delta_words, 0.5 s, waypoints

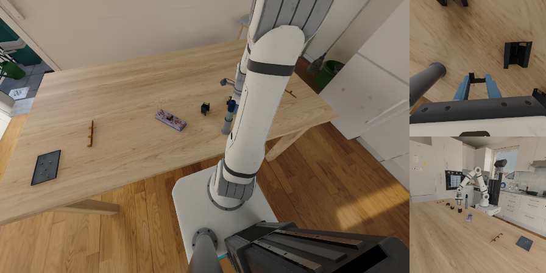R 166 576 512, 1 100 -1, 39 0 92, 33. Base. Camera 1397, 0 86 51, 100 0 0

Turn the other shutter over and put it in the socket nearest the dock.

R left 197 up 31 near 23 tipnear 1 cw 6 tipright 1 close 3 B500500500
